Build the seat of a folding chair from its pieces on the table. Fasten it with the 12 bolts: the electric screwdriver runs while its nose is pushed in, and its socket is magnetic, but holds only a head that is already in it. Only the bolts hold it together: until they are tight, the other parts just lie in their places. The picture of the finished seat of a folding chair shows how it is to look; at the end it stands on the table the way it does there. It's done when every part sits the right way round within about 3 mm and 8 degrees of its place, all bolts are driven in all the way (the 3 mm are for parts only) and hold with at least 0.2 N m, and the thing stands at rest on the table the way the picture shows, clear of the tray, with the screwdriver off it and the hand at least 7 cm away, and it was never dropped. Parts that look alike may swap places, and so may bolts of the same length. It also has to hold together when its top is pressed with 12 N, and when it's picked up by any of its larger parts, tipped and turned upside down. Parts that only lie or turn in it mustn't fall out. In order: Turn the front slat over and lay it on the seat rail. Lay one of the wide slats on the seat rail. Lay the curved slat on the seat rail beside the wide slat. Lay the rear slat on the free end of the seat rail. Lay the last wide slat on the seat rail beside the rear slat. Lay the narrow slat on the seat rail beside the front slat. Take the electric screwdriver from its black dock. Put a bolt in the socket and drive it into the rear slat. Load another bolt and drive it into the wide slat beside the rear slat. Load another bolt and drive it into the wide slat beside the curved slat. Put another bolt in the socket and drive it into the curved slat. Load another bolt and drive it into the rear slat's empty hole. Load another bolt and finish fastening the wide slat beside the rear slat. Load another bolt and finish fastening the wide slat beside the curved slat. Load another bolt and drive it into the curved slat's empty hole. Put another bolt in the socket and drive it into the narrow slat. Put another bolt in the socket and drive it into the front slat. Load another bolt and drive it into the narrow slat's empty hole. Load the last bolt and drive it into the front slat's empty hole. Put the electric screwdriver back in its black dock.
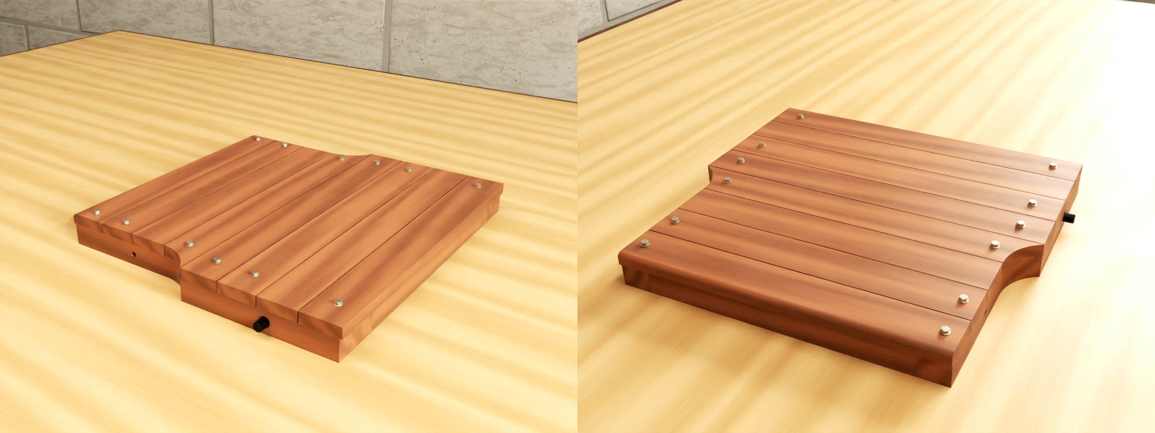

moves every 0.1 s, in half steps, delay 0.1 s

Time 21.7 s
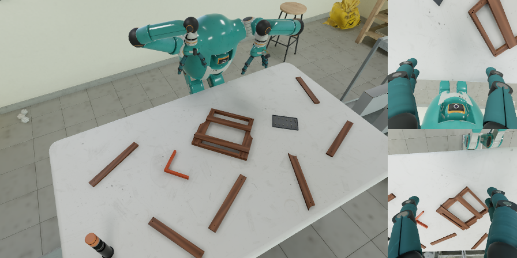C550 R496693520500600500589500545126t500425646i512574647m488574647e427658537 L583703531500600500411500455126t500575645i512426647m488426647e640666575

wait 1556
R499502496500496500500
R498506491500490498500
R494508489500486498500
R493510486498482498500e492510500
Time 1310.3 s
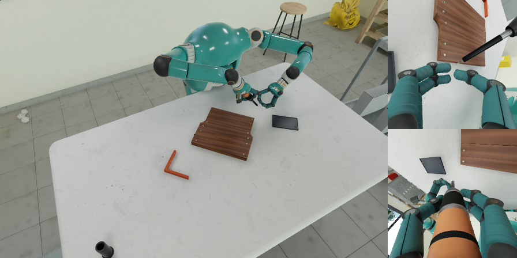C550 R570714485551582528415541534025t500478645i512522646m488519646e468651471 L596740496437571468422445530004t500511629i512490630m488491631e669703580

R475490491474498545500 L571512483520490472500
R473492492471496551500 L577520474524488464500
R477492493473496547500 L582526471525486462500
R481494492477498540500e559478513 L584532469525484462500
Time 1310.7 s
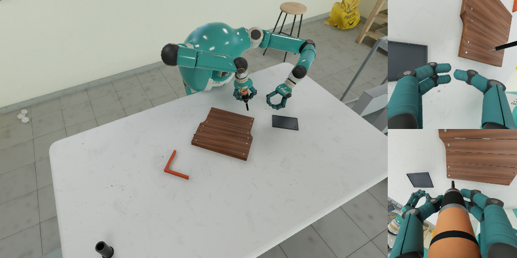C550 R564713483520597511405516526025t500478645i512522646m488519646e481640476 L612743492457587476410460515004t500511629i512490630m488490631e668698573

R487496495483498529500 L584538469523484462500
R493496496490498518500e528498502 L581538468521486461500
R497496497494500509500 L576540469521486461500
R498498500497500503500 L572544471518486463500
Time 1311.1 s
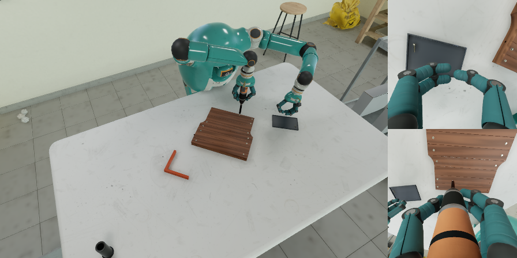C550 R561712481502600501403501524025t500478645i512522646m488519646e487639477 L629751487481597487402481501004t500511629i512490630m488490631e666698564

L561546474513486466500
L547544480510490472500
L534542487508494481500
L522538492504496489500
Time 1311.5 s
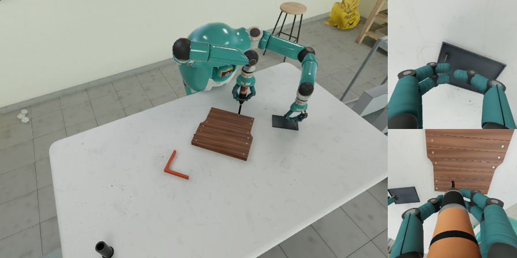C550 R561712481500600500403500524025t500478645i512522646m488519646e488639477 L643760482506600499401506490004t500511629i512490630m488490631e661699554

L511532498
L502522500
L500514500
L500508500
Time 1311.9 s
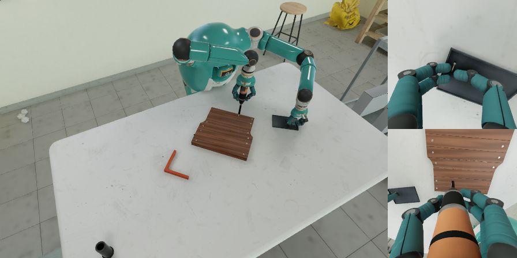C550 R561712481500600500403500524025t500478645i512522646m488519646e488639477 L646767481511599501401511489004t500511629i512490630m488490631e659702552

Ri500484495
Li500499502
hold
Li500499503
Lt500501501
Rm500492498
Li500498503
hold
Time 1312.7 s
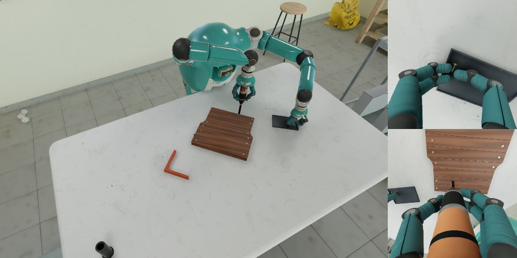C550 R561712481500600500403500524025t500478645i512522646m488519646e488639477 L646767481511599500401511489003t500511630i512491630m488490631e659702552

hold
Rt500515494i500485495 Li500497504
hold
Rm500493497
hold
Li500496504
hold
Rt500516494m500492498 L500508500502500500500
Ri500484495
hold
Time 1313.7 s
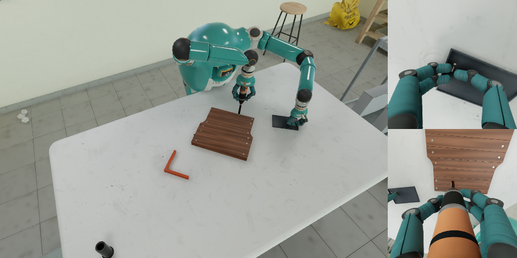C550 R561712481500600500403500524025t500478645i512522646m488519646e488639477 L646767481512599500401511489004t500512630i512491630m488490631e659702552

Rm500492497
Rt500515494i500485495 Li500495504
Rm500493497 L500510502t500495500i500504502m500505500
L498510502i500504501
L495510503t500495500i500505501m500505500
L493508503t500499499i500501500m500502499
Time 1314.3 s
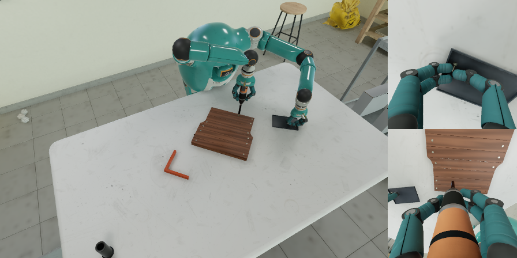C550 R561712481500600500403500524025t500478645i512522646m488519646e488639477 L646767481511599500401511489000t500507629i512495630m488494631e659702552

Rm500492498 L495508503t500498498i500501499m500503498
Li500501499
hold
hold
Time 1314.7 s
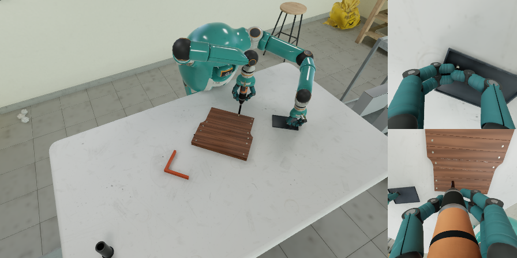C550 R561712481500600500403500524025t500478645i512522646m488519646e488639477 L645768481511599501401511489000t500506628i512496629m488496630e659702552

hold
Rm500493497
L498504502
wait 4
Rm500492498
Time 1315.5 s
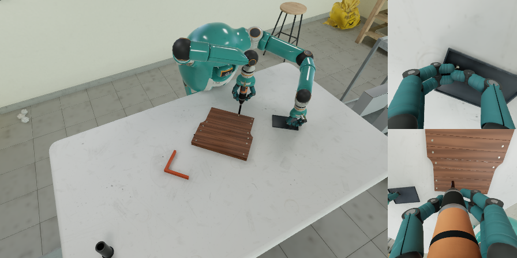C550 R561712481500600500403500524025t500478645i512522646m488519646e488639477 L645768481511599501401511489000t500506628i512496629m488496630e659702552

hold
hold
hold
hold
Rm500493497
hold
Ri500486495
Rt500514495
Rt500515494i500485495
Rm500492497
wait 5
L500500502
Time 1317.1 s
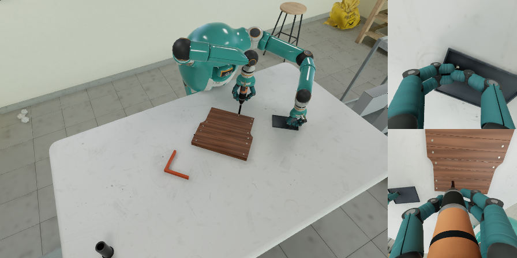C550 R561712481500600500403500524025t500478645i512522646m488519646e488639477 L645768481511599501401511489000t500506628i512496629m488496630e659702552

L500494502
L498486502
L498476500
L496466499
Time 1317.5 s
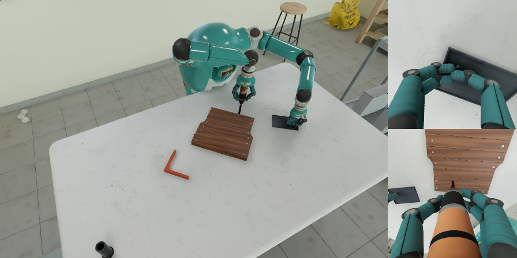C550 R561712481500600500403500524025t500478645i512522646m488519646e488639477 L645766481511599501401511489000t500506628i512496629m488496630e659701552

L489460502497502505500
L480458508496504509500
L464458513492506517500e514478521
L449460518489510524500
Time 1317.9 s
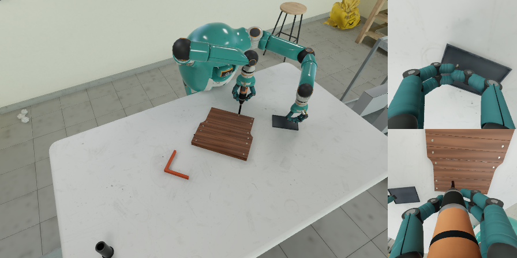C550 R561712481500600500403500524025t500478645i512522646m488519646e488639477 L642757482506600498401506491000t500506628i512496629m488496630e661697555

L437462519487512530500
L428468521485514533500
L426472523482514535500
L425474525482514535500
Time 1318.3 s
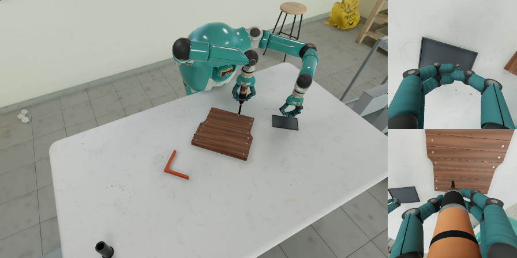C550 R561712481500600500403500524025t500478645i512522646m488519646e488639477 L627749486484598488401484501000t500506628i512496629m488496630e665697563

L423478524480514535500
L422482522480514535500
L421486524478512536500
L421488524476512536500
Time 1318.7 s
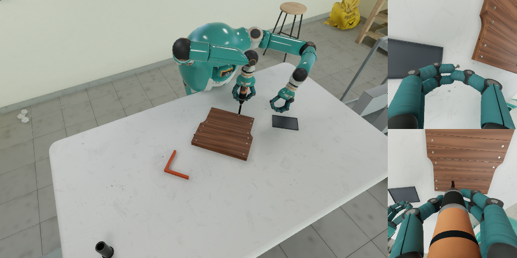C550 R561712481500600500403500524025t500478645i512522646m488519646e488639477 L612745490461590478408463513000t500506628i512496629m488496630e667699570

L427490523479512532500
L436492523482510529500
L451494518485508521500
L467496511489504514500
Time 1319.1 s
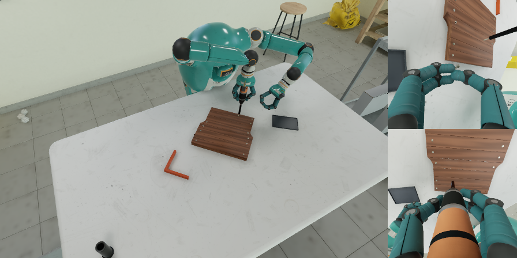C550 R561712481500600500403500524025t500478645i512522646m488519646e488639477 L595742495440574469420446527000t500506628i512496629m488496630e669705577

L480498506494502509500
L493500503497502505500
hold
L500502500
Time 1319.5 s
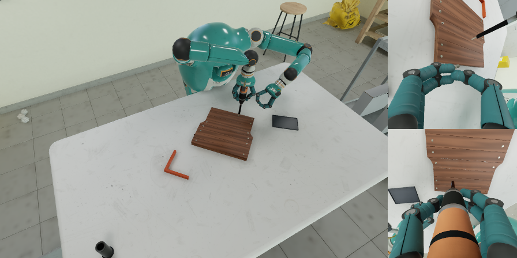C550 R561712481500600500403500524025t500478645i512522646m488519646e488639477 L591741496434567467425442532000t500506628i512496629m488496630e669708579

hold
hold
hold
hold
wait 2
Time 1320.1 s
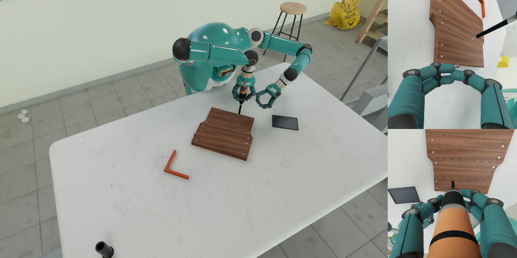C550 R561712481500600500403500524025t500478645i512522646m488519646e488639477 L591742496433567467425442532000t500506628i512496629m488496630e668708580

hold
hold
hold
hold
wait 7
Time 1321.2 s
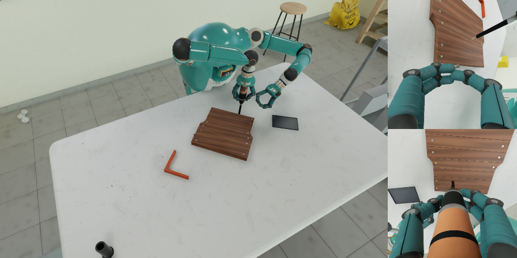C550 R561712481500600500403500524025t500478645i512522646m488519646e488639477 L591742496433567467425442532000t500506628i512496629m488496630e668708580

hold
hold
hold
hold
hold
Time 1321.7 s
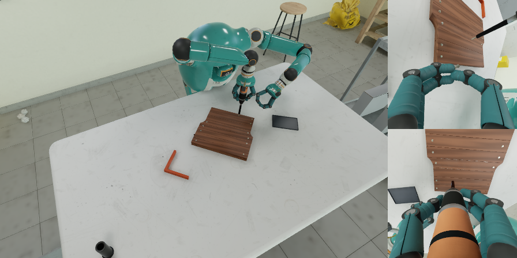C550 R561712481500600500403500524025t500478645i512522646m488519646e488639477 L591742496433567467425442532000t500506628i512496629m488496630e668708580

hold
hold
B494496500
B484489501
B472481501
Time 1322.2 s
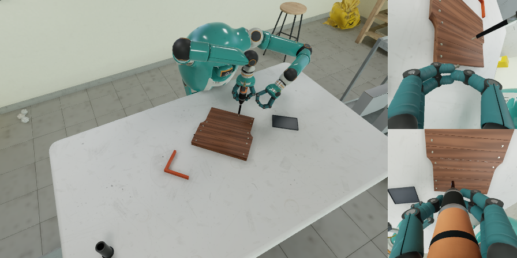C550 R559713482500600500403500524025t500478645i512522646m488519646e485639478 L589742498433567467426441532000t500506628i512496629m488496630e665708581

B462474502
B455470502
B454469502
B458471502
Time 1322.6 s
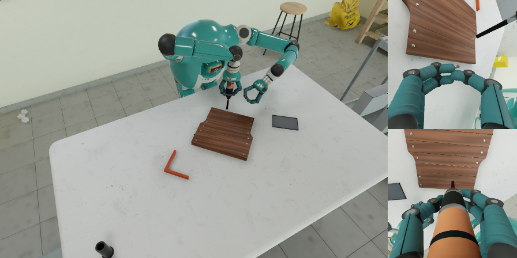C550 R540712494500600500403500523025t500478645i512522646m488519646e467639489 L569742509434567466425442532000t500506628i512496629m488496630e647708593

B465476502
B474483501
B486491500
L504502499500500500500
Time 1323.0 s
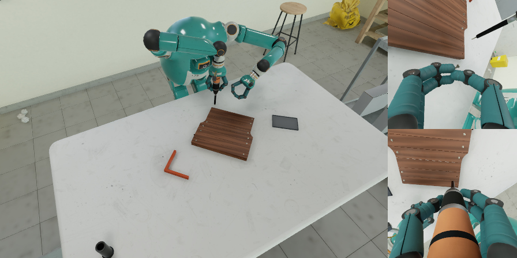C550 R527712501500600500403501523025t500478645i512522646m488519646e456639495 L557741517434567466425442532000t500506628i512496629m488496630e635708600

hold
hold
hold
hold
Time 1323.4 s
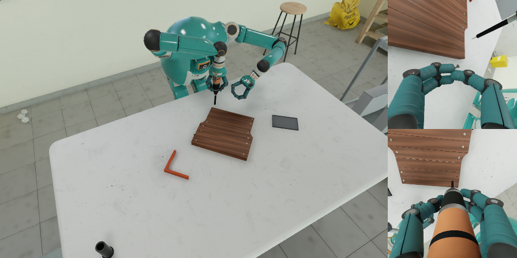C550 R528712501500600500403500523025t500478645i512522646m488519646e455639496 L557742516434567466425442532000t500506628i512496629m488496630e635708600

hold
hold
hold
hold
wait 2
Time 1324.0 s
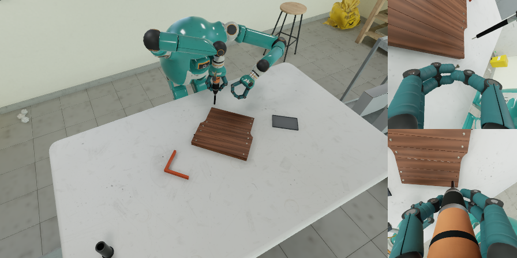C550 R528712501500600500403500523025t500478645i512522646m488519646e455639496 L557742516434567466425442532000t500506628i512496629m488496630e634708600

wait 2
R498502500
R492512500
R486524499
R482536498
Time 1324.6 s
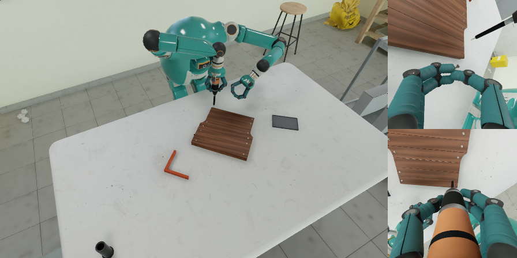C550 R527714501500600500403500523025t500478645i512522646m488519646e454639495 L557742516434567466425442532000t500506628i512496629m488496630e634708600

R482542500
R485542501
R494536501
R498524502
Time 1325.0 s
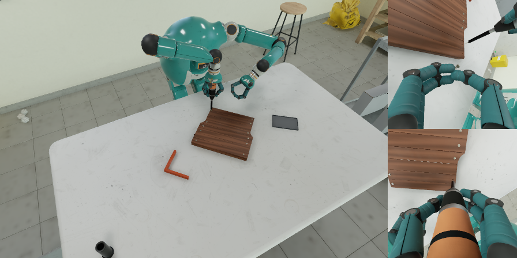C550 R523724501500600500403500523025t500478645i512522646m488519646e453643493 L557742516434567466425442532000t500506628i512496629m488496630e634708600

R498512500
hold
hold
hold
hold
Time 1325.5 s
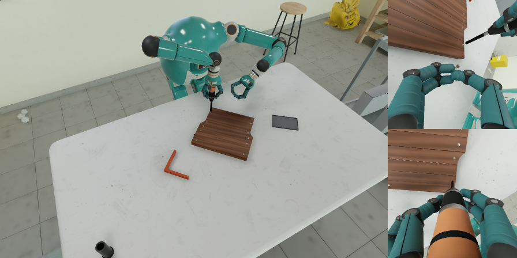C550 R523726501500600500403500523025t500478645i512522646m488519646e453644492 L557742516434567466425442532000t500506628i512496629m488496630e634708600

hold
hold
hold
hold
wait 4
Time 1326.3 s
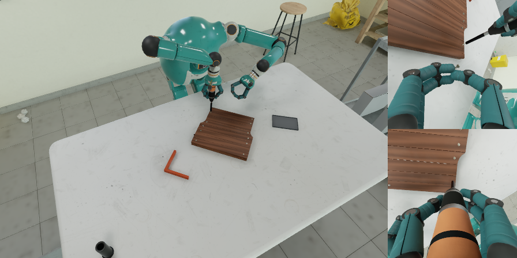C550 R523726501500600500403500523025t500478645i512522646m488519646e453644492 L557742516434567466425442532000t500506628i512496629m488496630e634708600

hold
hold
hold
hold
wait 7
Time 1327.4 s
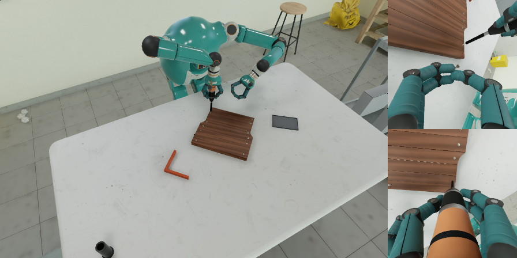C550 R523726501500600500403500523025t500478645i512522646m488519646e453644492 L557742516434567466425442532000t500506628i512496629m488496630e634708600

hold
hold
hold
hold
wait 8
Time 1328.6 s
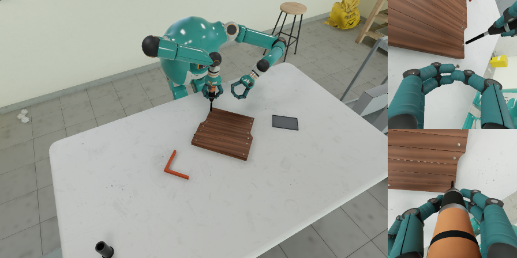C550 R523726501500600500403500523025t500478645i512522646m488519646e453644492 L557742516434567466425442532000t500506628i512496629m488496630e634708600

hold
hold
hold
hold
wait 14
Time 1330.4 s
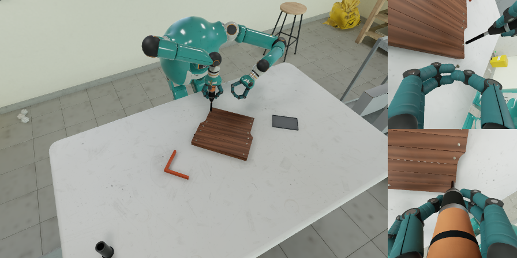C550 R523726501500600500403500523025t500478645i512522646m488519646e453644492 L557742516434567466425442532000t500506628i512496629m488496630e634708600

hold
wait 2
R500500500
R500504500
R500506498
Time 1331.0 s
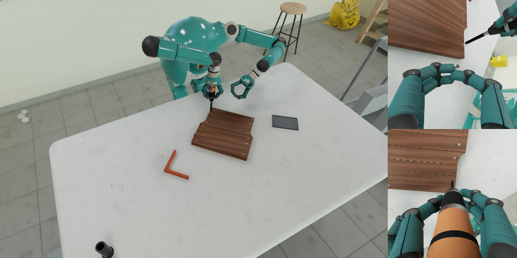C550 R523726501500600500403500523025t500478645i512522646m488519646e453644492 L557742516434567466425442532000t500506628i512496629m488496630e634708600

R500504498
hold
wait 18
R500500500
R500504500
